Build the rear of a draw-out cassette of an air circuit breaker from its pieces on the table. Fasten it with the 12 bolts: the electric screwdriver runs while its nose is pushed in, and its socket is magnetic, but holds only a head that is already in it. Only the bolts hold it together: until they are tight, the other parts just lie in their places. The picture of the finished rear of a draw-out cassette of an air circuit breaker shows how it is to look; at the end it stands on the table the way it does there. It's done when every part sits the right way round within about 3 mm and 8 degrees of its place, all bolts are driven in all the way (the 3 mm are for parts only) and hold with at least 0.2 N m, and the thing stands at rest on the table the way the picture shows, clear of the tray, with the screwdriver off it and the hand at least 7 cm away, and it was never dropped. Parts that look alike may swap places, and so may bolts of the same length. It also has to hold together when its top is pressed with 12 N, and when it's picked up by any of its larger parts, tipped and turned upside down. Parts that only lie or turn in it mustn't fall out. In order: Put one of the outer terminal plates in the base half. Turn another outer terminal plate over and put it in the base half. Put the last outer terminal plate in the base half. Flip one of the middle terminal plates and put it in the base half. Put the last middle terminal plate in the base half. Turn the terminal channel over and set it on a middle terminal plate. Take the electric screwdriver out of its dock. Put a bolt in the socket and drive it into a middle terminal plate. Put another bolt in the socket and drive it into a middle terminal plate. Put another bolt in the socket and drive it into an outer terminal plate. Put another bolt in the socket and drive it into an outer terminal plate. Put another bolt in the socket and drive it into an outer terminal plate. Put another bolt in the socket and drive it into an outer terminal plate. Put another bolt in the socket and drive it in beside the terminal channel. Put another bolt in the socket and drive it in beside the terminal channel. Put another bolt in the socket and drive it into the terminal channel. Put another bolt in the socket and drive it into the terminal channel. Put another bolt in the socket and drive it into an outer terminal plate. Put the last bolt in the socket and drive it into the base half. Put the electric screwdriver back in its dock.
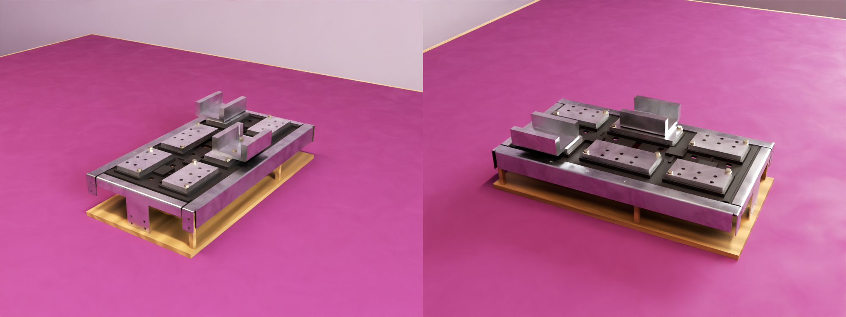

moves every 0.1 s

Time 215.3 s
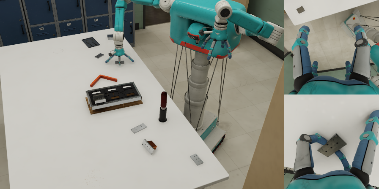C538 R460808745500600500493500600034t500476611i596500609m500523611r404500608e471699792 L590694590499600500420499561126t500573623i573500623m500427623r427500623e655673597

Rt500501499m500496499r501500501
Rt500508495i498500502m500484491r503500502
Rt500514490i496500504m500475482r505500504
R501501501t500517488i494500505m500473479r505500504
Rt500518488i494500505r505500504
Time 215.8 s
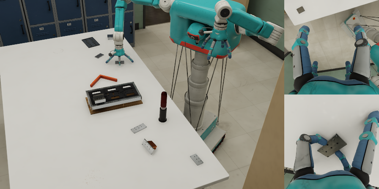C538 R460808745500600500493500600031t500477610i594500611m500522610r407500611e471699792 L590694590499600500420499561126t500573623i573500623m500427623r427500623e655673597

Rr505500504
Ri494500505r505500504e503508506
Ri493500505r505500504 Le499501500
Rt500517489i493500505m500473480
Rr505500504
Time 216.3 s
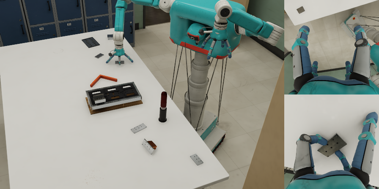C538 R460808745500600500493500600031t500477610i592500612m500521610r408500612e471700793 L590693590499600500421499561126t500573623i573500623m500427623r427500623e654673597

R501500501t500516489m500475481
Rt500515490m500475482
R501497501m500476483
R501495501t500514490m500477483
R500492500t500514491m500477484r505500504
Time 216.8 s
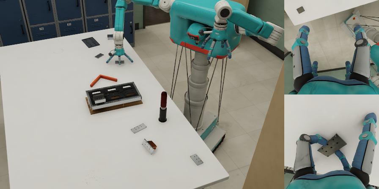C538 R460807746500600500493500600031t500477611i590500614m500521611r410500614e471700793 L590694590499600500420499561126t500573623i573500623m500427623r427500623e654673597

R500490500i494500504m500478484r506500504
R500489500i494500504r506500504
R500490500t500513491i494500503m500479485
R500491500i494500503r504500502
R500493500
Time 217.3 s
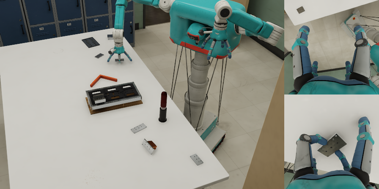C538 R460803745500600500493500600031t500477611i581500619m500521611r418500619e472697794 L590694590499600500420499561126t500573623i573500623m500427623r427500623e654673597

Rt500513492i495500502r503500501
Rr503500502
Rr504500502
Ri498500501
Rr501500500
Rr501500500
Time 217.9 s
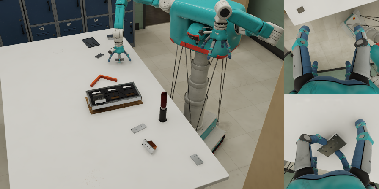C538 R460802745500600500493500600031t500477611i575500622m500521611r423500621e472696794 L590694590499600500420499561126t500573623i573500623m500427623r427500623e654673597

Rr501500500
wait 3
R501497500
R501493500
R500488498
R501483490500499501500
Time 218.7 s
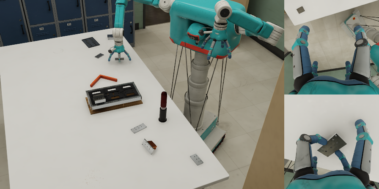C538 R460800745500600500493500600031t500477611i575500622m500521611r425500622e472695795 L590694590499600500420499561126t500573623i573500623m500427623r427500623e654673597

R503480482
R506478472500498501500
R509477465500498502500
R509477460499497502500
R509478457499497502500
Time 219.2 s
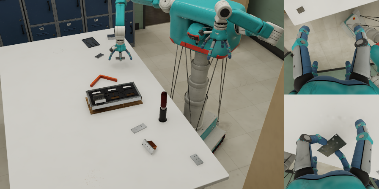C538 R463789729497600499489500599031t500477611i575500622m500521611r424500622e470696789 L590694590499600500420500561126t500573623i573500623m500427623r427500623e654673597

R509478456499497502500
R510478457499497502500
R511479457500497502500
R510480456500497502500
R509480455499497502500
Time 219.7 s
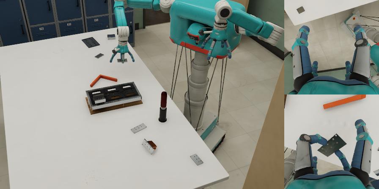C538 R468779705494600499484500599031t500477611i575500622m500521611r424500622e465702774 L590694590499600500420500561126t500573623i573500623m500427623r427500623e654673597

R510480455499497503500
R511481455499497503500
R511483454499497502500
R511487453500497502500
R511491453500497503500
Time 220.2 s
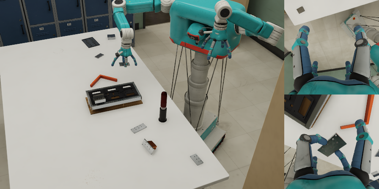C538 R473771679490599497478500598031t500477611i575500622m500521611r424500622e463706750 L590694590499600500420500561126t500573623i573500623m500427623r427500623e654673597

R511494453499497503500
R510497454499497502500
R510498455499496502500
R511497454499496503500
R511497453499497503500
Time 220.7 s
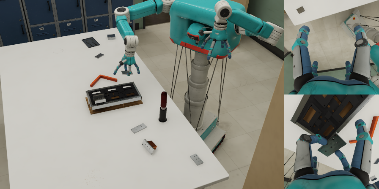C538 R478770653485599496472500596031t500477611i575500622m500521611r424500622e470709726 L590694590499600500420500561126t500573623i573500623m500427623r427500623e654673597

R511499453499497502500
R509506460499497502500
R508513469499498502500
R505518480499498502500
R504520488
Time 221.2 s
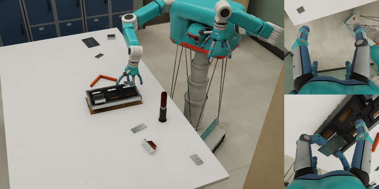C538 R482775633482598494468499595031t500477611i575500622m500521611r424500622e482712707 L590694590499600500420499561126t500573623i573500623m500427623r427500623e654673597

R502517495
R501512499499500500500
R500505501
Rm500480486
hold
hold
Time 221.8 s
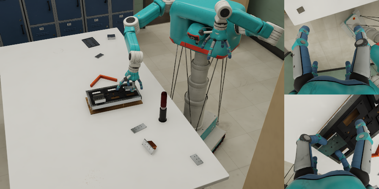C538 R482781631482598494467500594031t500477611i575500622m500521611r424500622e484715706 L590694590499600500420499561126t500573623i573500623m500427623r427500623e654673597

hold
hold
hold
hold
hold
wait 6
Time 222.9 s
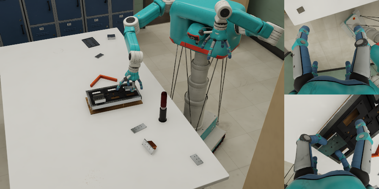C538 R482781631482598494467500594031t500477611i575500622m500521611r424500622e484715706 L590694590499600500420499561126t500573623i573500623m500427623r427500623e654673597

hold
hold
hold
hold
hold
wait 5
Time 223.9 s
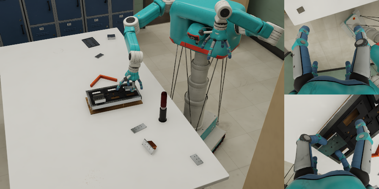C538 R482781631482598494467500594031t500477611i575500622m500521611r424500622e484715706 L590694590499600500420499561126t500573623i573500623m500427623r427500623e654673597

hold
hold
hold
hold
hold
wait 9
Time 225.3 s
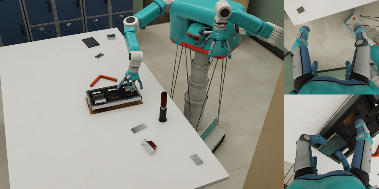C538 R482781631482598494467500594031t500477611i575500622m500521611r424500622e484715706 L590694590499600500420499561126t500573623i573500623m500427623r427500623e654673597

hold
hold
hold
hold
hold
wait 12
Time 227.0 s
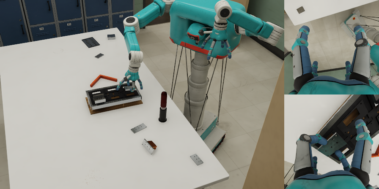C538 R482781631482598494467500594031t500477611i575500622m500521611r424500622e484715706 L590694590499600500420499561126t500573623i573500623m500427623r427500623e654673597

hold
hold
hold
hold
hold
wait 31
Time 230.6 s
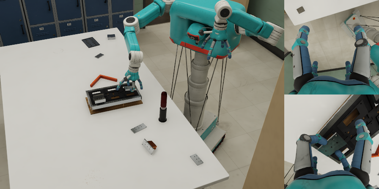C538 R482781631482598494467500594031t500477611i575500622m500521611r424500622e484715706 L590694590499600500420499561126t500573623i573500623m500427623r427500623e654673597

R501500502
R501501503
R501504504
R501506504499500499500
R502508505
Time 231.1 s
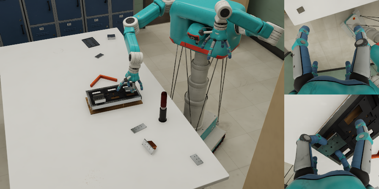C538 R482784633483598493467501594031t500477611i575500622m500521611r424500622e484717707 L590694590499600500420499561126t500573623i573500623m500427623r427500623e654673597

R501509504499501500500
R501509503
R501509502
R500508501
R500506500
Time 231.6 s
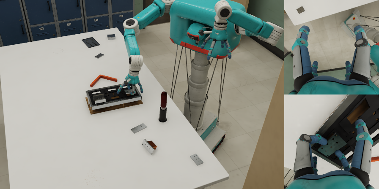C538 R482790634483598493468501595031t500477611i575500622m500521611r424500622e484720708 L590694590499600500420499561126t500573623i573500623m500427623r427500623e654673597

R501504500
R501502501
hold
R500500501
hold
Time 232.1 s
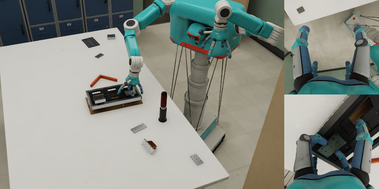C538 R483791634483598493468502595031t500477611i575500622m500521611r424500622e484721708 L590694590499600500420499561126t500573623i573500623m500427623r427500623e654673597

hold
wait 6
R500499501
R500500501
R500501501
R500501501
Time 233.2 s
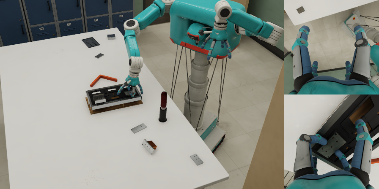C538 R483792634483598493468501595031t500477611i575500622m500521611r424500622e485721708 L590694590499600500420499561126t500573623i573500623m500427623r427500623e654673597

R501501501
R501502501
hold
Rt500515491m500478485
L500498500
hold
hold
hold
hold
Rm500478486
hold
hold
Rm500479486
hold
Rt500514491
hold
hold
hold
hold
hold
Rm500480487
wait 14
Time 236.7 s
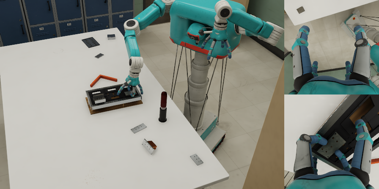C538 R483792634482598492468502595030t500477611i575500622m500520610r424500622e485721708 L590694590499600500420499561126t500573623i573500623m500427623r427500623e654673597

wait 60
R500500501
Rt500511493m500484491
Rt500504498m500494498
Rt500499500m500501500
Rt500498500m500502500
Rt500496500m500504500
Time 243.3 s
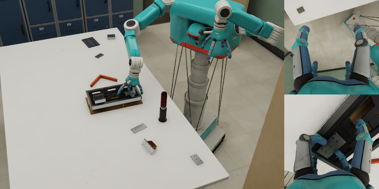C538 R483792634482598493468501595031t500476611i575500622m500520610r424500622e485721708 L590694590499600500420499561126t500573623i573500623m500427623r427500623e654673597

R501499500t500495500m500505500
Rt500494501i510500495m500508501r490500495
Ri512500494m500508502r488500494
Rt500500501i514500492r488500493
Rt500502500i512500492m500506502r489500492
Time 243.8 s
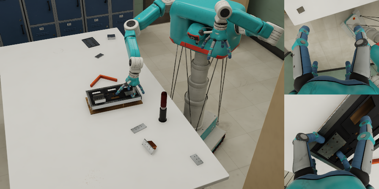C538 R483793634483598493468501595043t500470611i586500616m500527610r414500616e485721707 L590694590499600500420499561126t500573623i573500623m500427623r427500623e654673597

Ri509500493r491500493
Ri506500495r493500494
R500499501i503500497
Ri503500497r498500498
Rm500502502r498500499
Ri502500498
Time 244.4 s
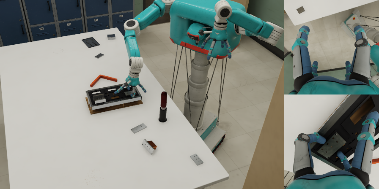C538 R483792634483598493468501595043t500472611i593500611m500529611r404500608e485721707 L590694590499600500420499561126t500573623i573500623m500427623r427500623e654673597

hold
Ri502500498
Ri502500498m500501502
Ri502500498
Ri502500498
Ri502500498
hold
hold
Ri504500497m500501502
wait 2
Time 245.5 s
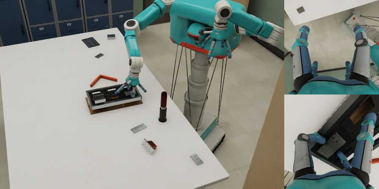C538 R483792634482598493468501595043t500472611i592500613m500528611r404500608e485721707 L590694590499600500420499561126t500573623i573500623m500427623r427500623e654673597

Ri503500497
Ri503500497
Ri503500497m500500501
hold
Ri503500497
Ri503500497
hold
hold
hold
hold
hold
hold
hold
hold
hold
hold
hold
hold
hold
hold
hold
Rm500499501
Rm500499500
hold
hold
hold
Rm500500501
hold
hold
hold
hold
Rm500501501
hold
hold
hold
hold
Rm500501502
hold
hold
hold
hold
hold
hold
hold
Rm500502501
hold
hold
hold
hold
hold
hold
hold
hold
hold
hold
Rm500502502
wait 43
Rm500502501
hold
hold
hold
hold
hold
hold
hold
hold
Rm500502502
hold
R500498501
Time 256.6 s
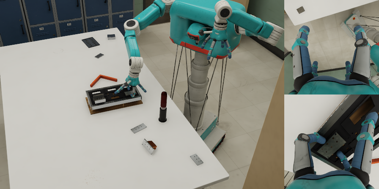C538 R483792634482598493468501595042t500472611i592500612m500528611r404500608e485721707 L590694590499600500420499561126t500573623i573500623m500427623r427500623e654673597

R500496501
R500491501
R500483500m500501501
R500475500m500499499
R500468500
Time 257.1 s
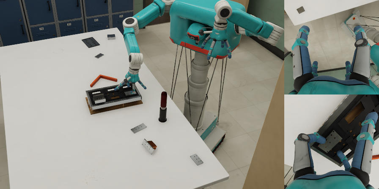C538 R482784634482598492468502595043t500472611i592500612m500529612r404500608e483718708 L590694590499600500420499561126t500573623i573500623m500427623r427500623e654673597

R499465504t500498500m500500499
R497467510500499499500m500501499
R493473519501497499500t500496502m500505502
R487482528501496499500t500496502
R484490535501496499500t500495504m500508506
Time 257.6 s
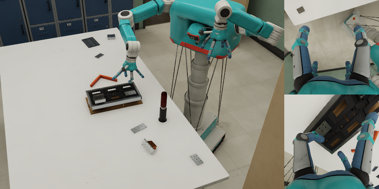C538 R478771643484598492464501593051t500468613i592500612m500533613r404500608e475710716 L590694590499600500420499561126t500573623i573500623m500427623r427500623e654673597

R482496541501495499500t500493506m500507506
R481498544502494499500t500495505m500506506
R481498545502494498500t500492507m500507506
R481498544501494498500t500497503m500503504
R479499543501494498500t500490504m500508503
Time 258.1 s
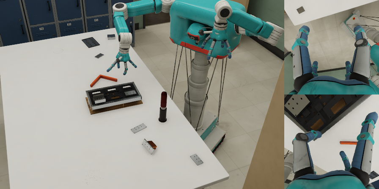C538 R468771667487599493454500589070t500459622i592500612m500543622r404500608e465707739 L590694590499600500420499561126t500573623i573500623m500427623r427500623e654673597

R479500543502494499500t500497501m500502501
R480501543502494499500t500490501m500508500
R481503543501495498500t500493500m500507500e497489539
R480505543501495498500
R480507544501494499500
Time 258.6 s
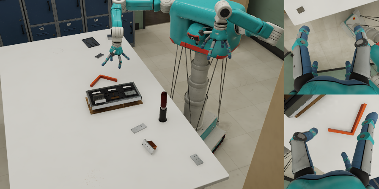C538 R457773690491599494445500583090t500448623i592500612m500552623r404500608e463702762 L590694590499600500420499561126t500573623i573500623m500427623r427500623e654673597

R479507544501494499500t500499500
R479507543501494498500
R480508542502495498500
R481509542502495499500
R482508543501494499500
